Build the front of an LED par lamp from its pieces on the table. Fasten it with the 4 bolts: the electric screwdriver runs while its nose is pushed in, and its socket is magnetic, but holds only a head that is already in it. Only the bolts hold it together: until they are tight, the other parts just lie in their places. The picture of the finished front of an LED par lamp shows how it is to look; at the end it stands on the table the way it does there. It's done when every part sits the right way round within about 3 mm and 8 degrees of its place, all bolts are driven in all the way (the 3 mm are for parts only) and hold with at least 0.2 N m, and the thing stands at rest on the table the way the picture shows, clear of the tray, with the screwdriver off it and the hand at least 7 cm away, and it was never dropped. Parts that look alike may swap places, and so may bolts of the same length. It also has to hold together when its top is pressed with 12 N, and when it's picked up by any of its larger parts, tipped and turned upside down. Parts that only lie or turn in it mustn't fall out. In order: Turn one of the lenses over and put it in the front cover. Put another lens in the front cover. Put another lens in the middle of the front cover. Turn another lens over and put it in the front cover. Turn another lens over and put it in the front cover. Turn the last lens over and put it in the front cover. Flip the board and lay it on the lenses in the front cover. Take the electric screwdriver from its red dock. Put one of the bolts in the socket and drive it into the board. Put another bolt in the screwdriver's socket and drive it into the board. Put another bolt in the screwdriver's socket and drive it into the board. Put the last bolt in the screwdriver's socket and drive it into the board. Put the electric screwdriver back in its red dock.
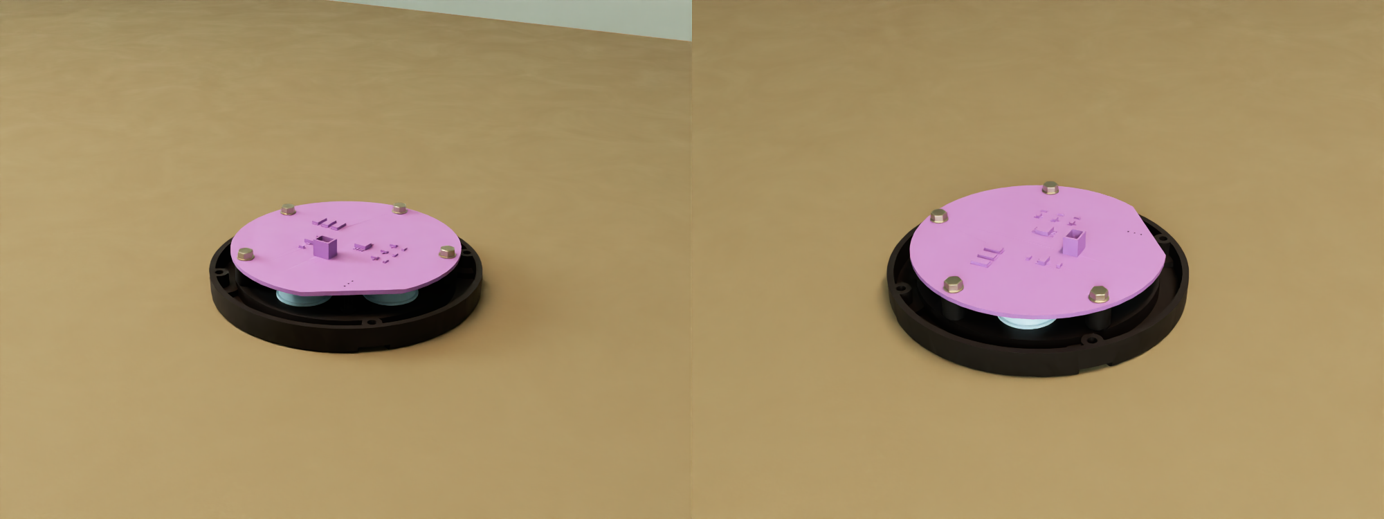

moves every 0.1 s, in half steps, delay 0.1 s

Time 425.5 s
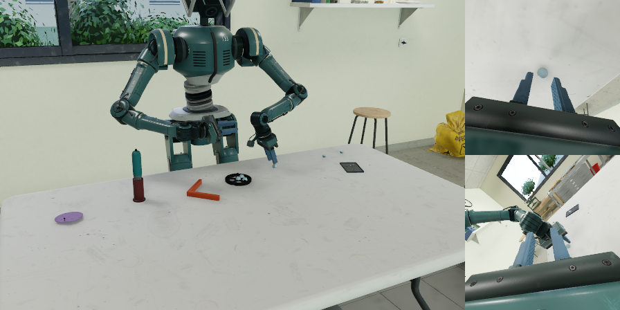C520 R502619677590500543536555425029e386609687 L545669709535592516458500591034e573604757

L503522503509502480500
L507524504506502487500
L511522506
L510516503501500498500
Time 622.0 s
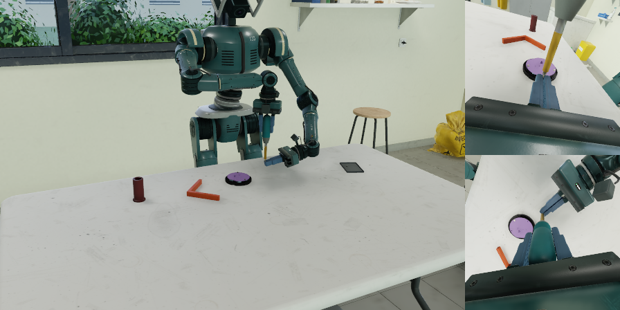C520 R533626680499600500597501475033e459574671 L534661680406524474473498596002e588612760

R500500500
R500502500
R500504500
R500504500
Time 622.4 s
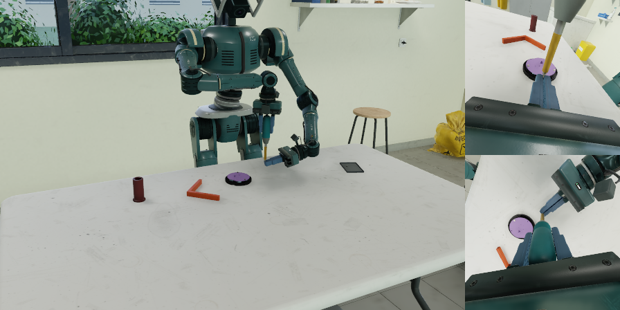C520 R533627680499600500597501475033e459573671 L534661680406524474473498596002e588612760

R500504500500508500500
R500502500500522500500
R500500500500534500500
R500500500500536500500
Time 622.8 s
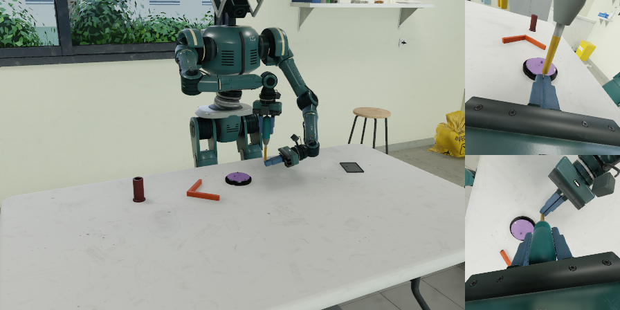C520 R533627680499600501593501465033e459574671 L534662680407524474473498596002e588612760

R500500500498536499500
R500500500498536499500
R500498500500538500500
R502498501500538500500
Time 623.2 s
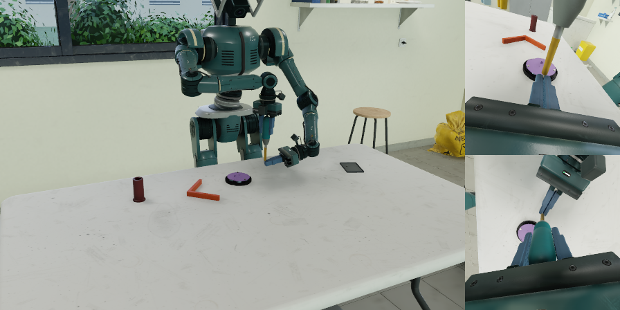C520 R533628680499600500580501440033e459575671 L534661680406524474473498596002e588612760

R502498501500536500500
R500498500501536498500
R500498500501536498500
R500498500498538499500
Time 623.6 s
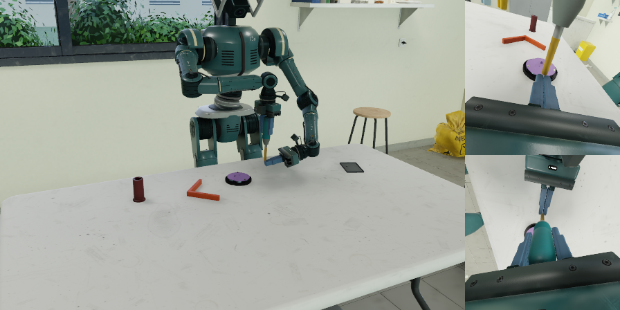C520 R533628680500600501560501420033e459577672 L534661680406524474473498596001e588612760

R502498501498536499500
R501498498500536500500
R501498498500536500500
R500500500498538499500
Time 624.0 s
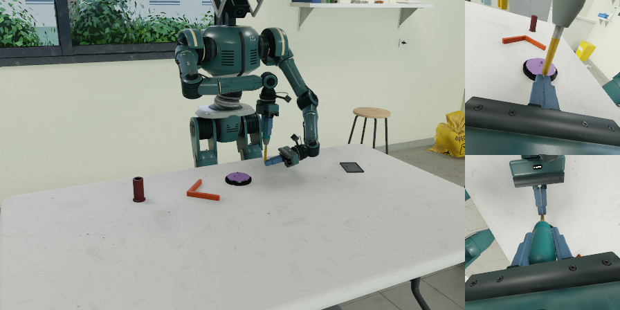C520 R533628680500600501536501407033e459578672 L534661680406524474473498596001e588612760

R500500500498538499500
R500500500498536499500
R500500500498530499500
hold
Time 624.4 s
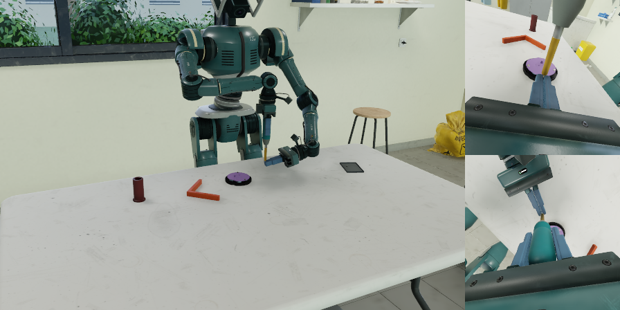C520 R533628680500600501509501400033e459579673 L534662680407524474473498596001e588612760

R501498498500504500500
hold
hold
Re497474491
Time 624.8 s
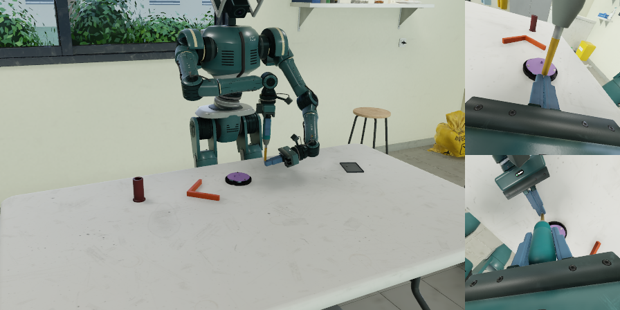C520 R533628680499600501505501400033e459580673 L534661680407524474473498596001e588612760

hold
hold
hold
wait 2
L500500500500502500515
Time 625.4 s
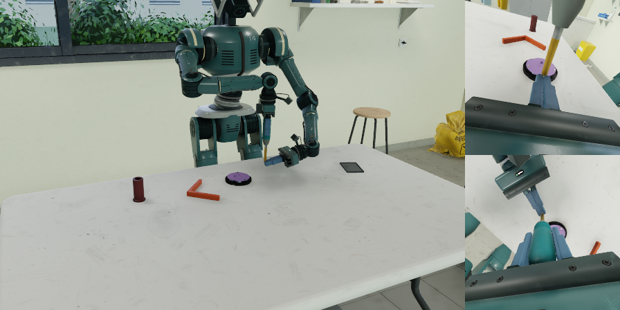C520 R533628680500600501505501400033e459576672 L534661680406524474473498596001e588612760

L499500502500502500508
hold
hold
R498496499500494500500
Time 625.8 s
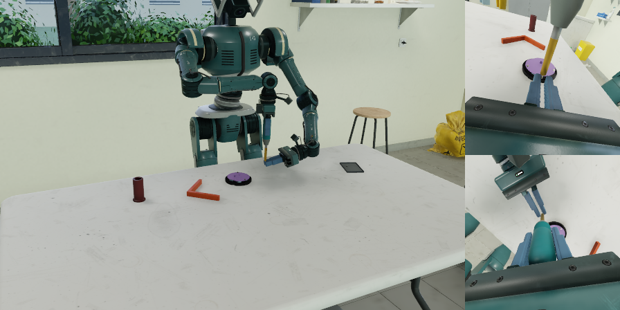C520 R533628680500600500505500400033e459576672 L534661680406524475474498596008e588612760

R496494499500480500500
R489492496500470500500 L498500499500498500540
R477492494500466500500 L492502498501496498500
R461500489500466500500 L480504496502496492500
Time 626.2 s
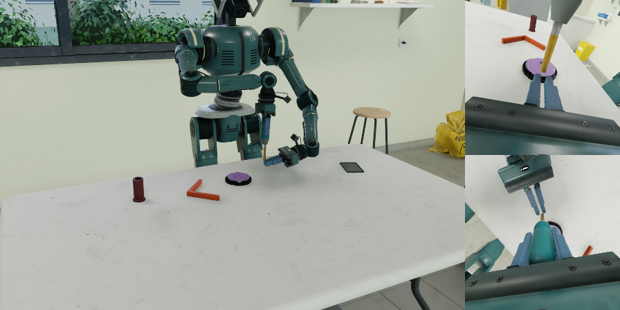C520 R531627679500600500521500402033e458575671 L534661680407524474473498596012e588612760

R446514485500468500500 L466506493504494487500
R436528483500468500500 L453510491506488483500
R437536486500466500500 L442514490507486479500
R451538490502466501500 L439514488507486479500
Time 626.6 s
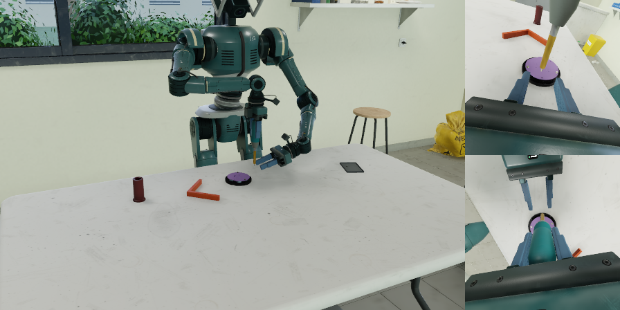C520 R520631676500600500545500411033e447575670 L525663679411535469466498594048e588612762

R472534495500468500500 L445514488504486480500
R486528498500468500500 L453516489503488484500
R496518499500468500500 L465518491504492489500
R500508500500466500500 L475520492
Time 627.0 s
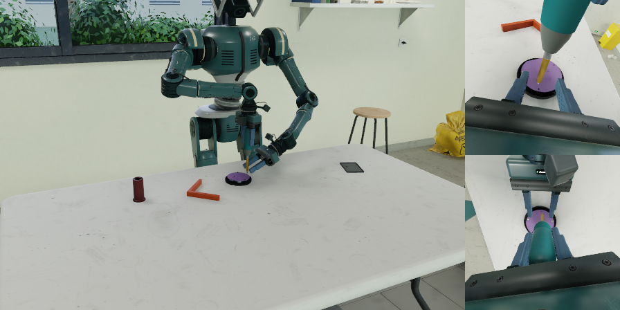C520 R514638675500600500566500425033e440577671 L514667676420547463458500591048e588612760

R500502500500466500500 L483522494
R500498500500468500500 L489520496
R500498500500468500500 L494518498
R500498500500468500500 L498514499
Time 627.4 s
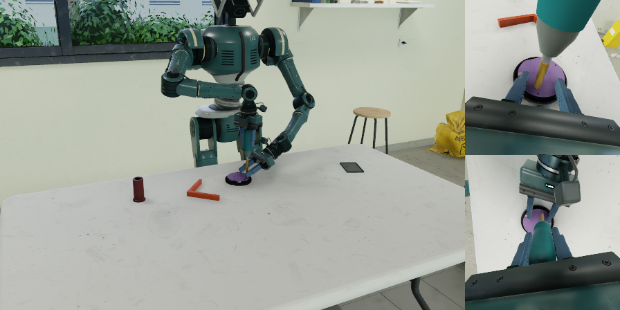C520 R514639675500600500582500443033e440576671 L511671675421548462457500590048e583613757

R500498500500468500500 L499514502501500498500
R500498500500468500500
R500498500500466500500
R501498498500472500500
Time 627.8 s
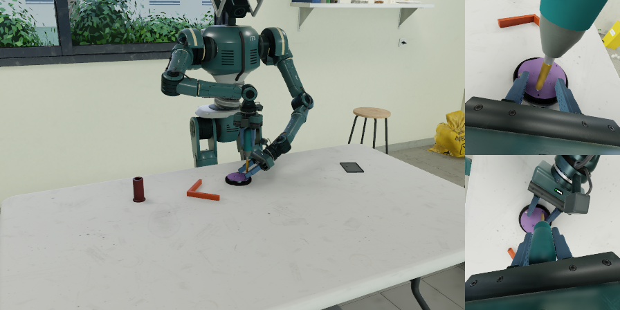C520 R514639675500600500594500465033e440575671 L510671674421548462457500590048e582613757

R501498498500486500500
hold
hold
hold
Le493508508
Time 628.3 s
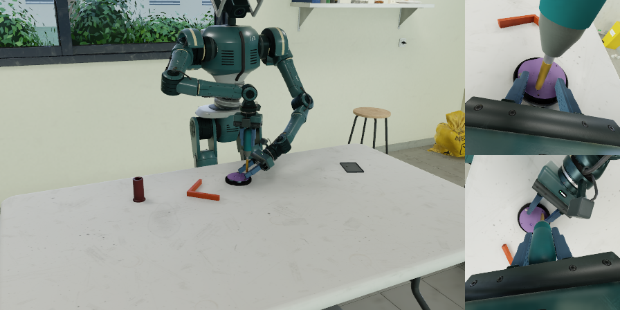C520 R514639675500600500597500475033e440574670 L510671674421548462457500590048e582614757

hold
hold
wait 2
R500500500
R501502503
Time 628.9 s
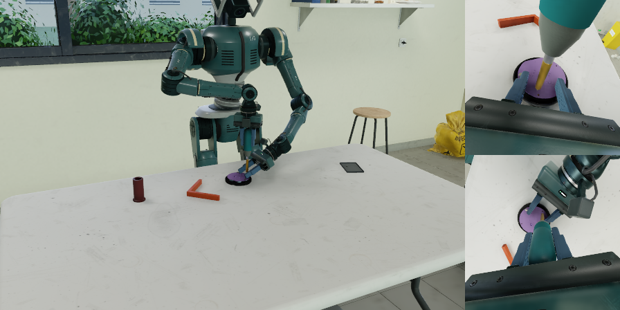C520 R514639675500600500597500474033e440575670 L510671674421547462457500590048e581615758

R504506506
R504504508
R503502505
R501502503
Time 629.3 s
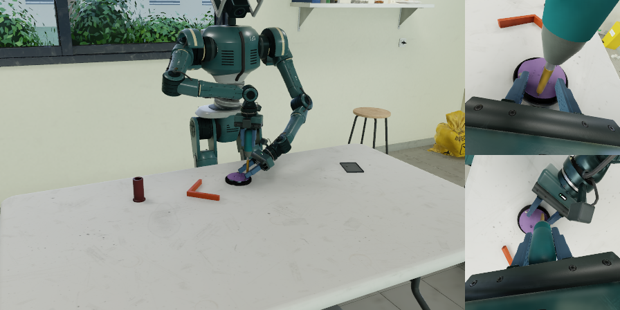C520 R515640676500600500597500475033e441575671 L510671674421547462457500590048e581615758

R500504500
R501504498
R501504498
R500504500
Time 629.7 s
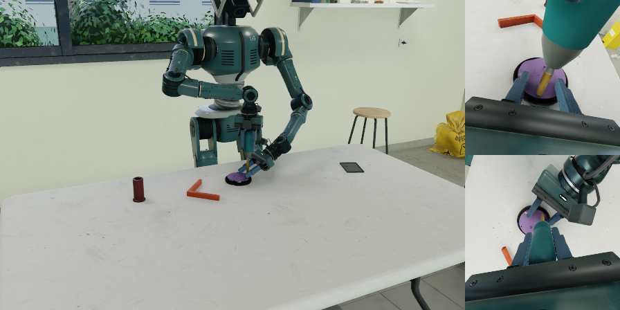C520 R515641676500600500597500474033e441576671 L510671674421547462457500590048e581615758

R500504500
hold
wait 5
R500500500
R500502500
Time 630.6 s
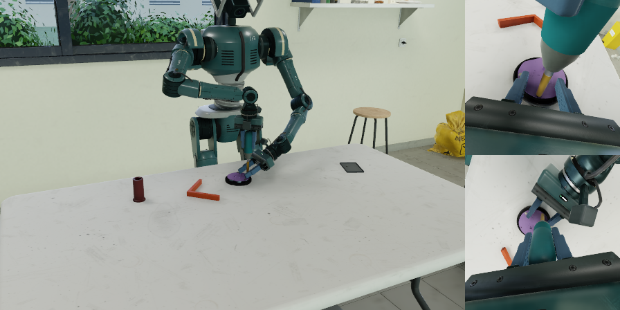C520 R515642676500600500597500474033e441576671 L510671674421547462457500590048e581615758

R500506500
R501508498
R501512498
R500512500 L503514503
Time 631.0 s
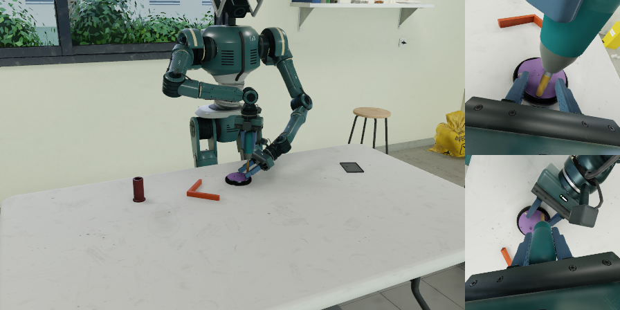C520 R515643676500600500597500474033e441576671 L510671675421548462457500590048e581615758

hold
R498510499
hold
hold
